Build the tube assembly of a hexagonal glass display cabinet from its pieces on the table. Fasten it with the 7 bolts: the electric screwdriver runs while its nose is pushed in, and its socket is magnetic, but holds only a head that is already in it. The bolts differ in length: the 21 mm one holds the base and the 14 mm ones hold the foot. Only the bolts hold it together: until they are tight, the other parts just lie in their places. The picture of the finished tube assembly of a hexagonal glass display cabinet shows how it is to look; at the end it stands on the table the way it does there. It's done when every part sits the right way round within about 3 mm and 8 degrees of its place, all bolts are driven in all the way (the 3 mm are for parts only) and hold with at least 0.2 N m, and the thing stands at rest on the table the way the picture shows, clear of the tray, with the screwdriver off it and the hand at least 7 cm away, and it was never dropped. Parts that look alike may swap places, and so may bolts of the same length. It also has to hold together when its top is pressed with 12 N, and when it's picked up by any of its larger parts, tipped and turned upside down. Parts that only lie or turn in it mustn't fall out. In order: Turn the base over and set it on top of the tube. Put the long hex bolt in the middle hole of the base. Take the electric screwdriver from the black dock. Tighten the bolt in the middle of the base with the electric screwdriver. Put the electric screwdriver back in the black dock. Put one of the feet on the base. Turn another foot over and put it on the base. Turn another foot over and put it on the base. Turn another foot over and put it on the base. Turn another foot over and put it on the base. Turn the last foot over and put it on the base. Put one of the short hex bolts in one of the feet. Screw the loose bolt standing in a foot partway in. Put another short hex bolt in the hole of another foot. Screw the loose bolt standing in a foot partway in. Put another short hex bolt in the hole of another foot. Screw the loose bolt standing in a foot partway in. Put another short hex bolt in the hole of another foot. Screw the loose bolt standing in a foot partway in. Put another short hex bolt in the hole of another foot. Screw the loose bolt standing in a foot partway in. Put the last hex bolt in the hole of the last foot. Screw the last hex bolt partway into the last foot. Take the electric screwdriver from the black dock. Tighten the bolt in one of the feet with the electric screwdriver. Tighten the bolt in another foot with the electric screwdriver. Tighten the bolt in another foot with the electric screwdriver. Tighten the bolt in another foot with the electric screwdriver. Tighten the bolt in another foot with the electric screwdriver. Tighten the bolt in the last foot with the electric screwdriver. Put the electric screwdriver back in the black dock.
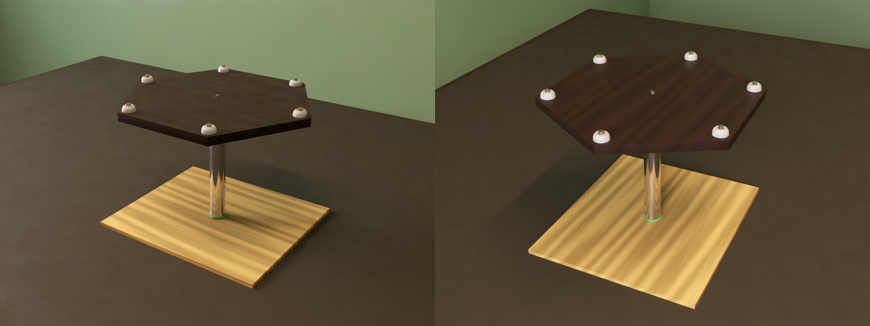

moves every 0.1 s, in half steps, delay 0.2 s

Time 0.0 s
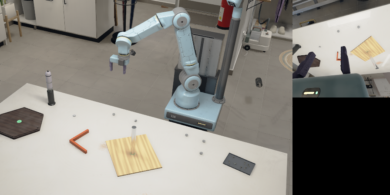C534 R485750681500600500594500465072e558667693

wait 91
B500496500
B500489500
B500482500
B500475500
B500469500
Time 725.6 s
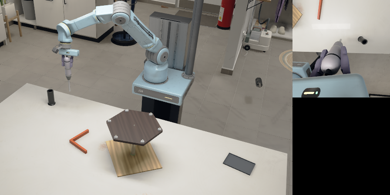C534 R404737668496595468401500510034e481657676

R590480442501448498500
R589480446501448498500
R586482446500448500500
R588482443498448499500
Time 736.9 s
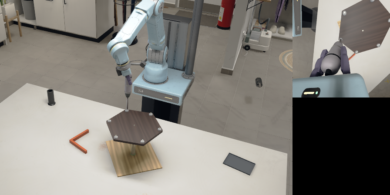C534 R497724612531595506517500401034e520643673

R500506500
R500508500
hold
hold
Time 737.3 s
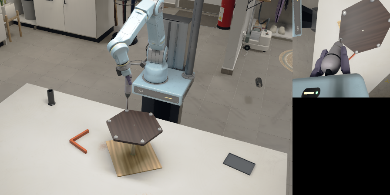C534 R497724612532595505517500401034e520643673

hold
hold
hold
hold
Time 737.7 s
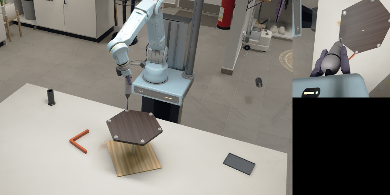C534 R497725612532595505517500401034e520643673

R501506498
R501508498
hold
R500506500
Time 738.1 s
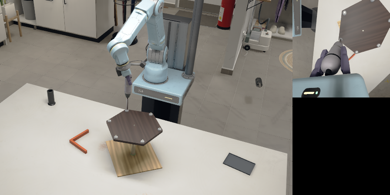C534 R497725612532595506517500401034e520643672

hold
hold
hold
hold
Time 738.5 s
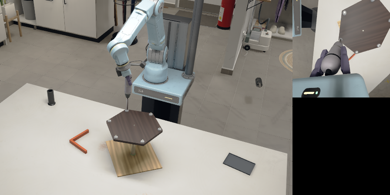C534 R497725612532595506517500401034e520643672

R500508500
hold
hold
hold
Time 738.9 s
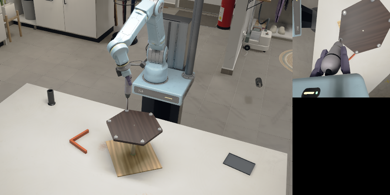C534 R497725612532595506517500401034e520643672

hold
hold
hold
hold
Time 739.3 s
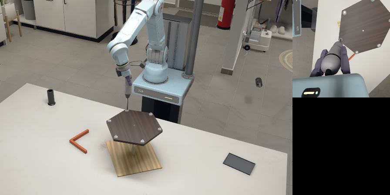C534 R497725612532595505517500401034e519643672

hold
R501508498
hold
R500506500
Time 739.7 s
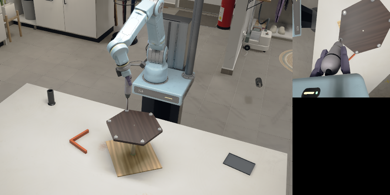C534 R497725612532595505517500401034e519643672

hold
hold
hold
hold
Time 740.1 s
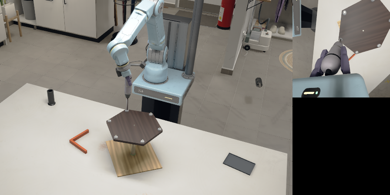C534 R497725612532595505517500401034e519643672

hold
hold
hold
hold
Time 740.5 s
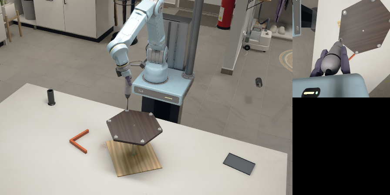C534 R497725612532595506517500401034e519643672

Re482500508
hold
R500506500
hold
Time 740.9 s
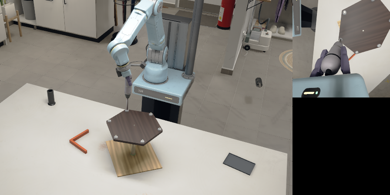C534 R497725612531595506517500401034e518643673

hold
hold
hold
hold
hold
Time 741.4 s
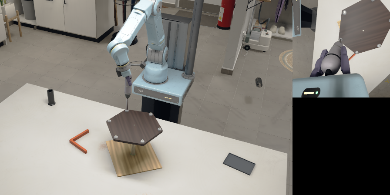C534 R497725612531595506517500401034e517643673

hold
hold
hold
hold
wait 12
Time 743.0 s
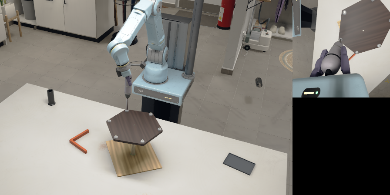C534 R497725612531595506517500401034e517643673

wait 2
R499504502498500499500
R498502504496500498500
R496502507495500497500
R494500511493500496500
R494500515491500495500
